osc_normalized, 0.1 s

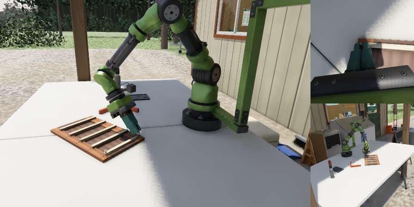R 298 87 37, -45 35 -82, 62 79 0, 6. Camera 393 787 382, -22 -92 -33, -97 22 2

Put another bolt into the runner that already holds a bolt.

[0.000, 0.000, -0.006, 0.001, -0.001, 0.004, 1.00]
